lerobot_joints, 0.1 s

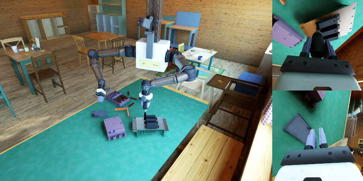R joints 81 70 -124 114 -16 -23 -154, 491 -342 143, 74 31 -60, 64 -3 77, 12. L joints 94 28 -107 97 91 -75 -119, 531 108 249, 0 0 -100, 12 99 0, 37. Torso joints 396. Base. Camera 1535 409 1024, -80 -30 -53, -36 93 0
{"right_j1.pos": 80.9, "right_j2.pos": 70.4, "right_j3.pos": -124.4, "right_j4.pos": 113.6, "right_j5.pos": -15.6, "right_j6.pos": -23.0, "right_j7.pos": -154.5, "right_grip.pos": 12, "left_j1.pos": 93.8, "left_j2.pos": 28.5, "left_j3.pos": -107.0, "left_j4.pos": 97.1, "left_j5.pos": 91.3, "left_j6.pos": -74.6, "left_j7.pos": -119.1, "left_grip.pos": 39, "t1.pos": 395.7, "forward.pos": 0.0, "left.pos": 0.0, "turn_left.pos": 0.0}

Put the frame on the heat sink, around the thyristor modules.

{"right_j1.pos": 79.9, "right_j2.pos": 70.2, "right_j3.pos": -123.8, "right_j4.pos": 113.2, "right_j5.pos": -16.6, "right_j6.pos": -23.0, "right_j7.pos": -153.7, "right_grip.pos": 12, "left_j1.pos": 94.2, "left_j2.pos": 28.6, "left_j3.pos": -107.4, "left_j4.pos": 97.2, "left_j5.pos": 92.0, "left_j6.pos": -74.4, "left_j7.pos": -119.3, "left_grip.pos": 1, "t1.pos": 399.7, "forward.pos": 0.0, "left.pos": 0.0, "turn_left.pos": 0.0}
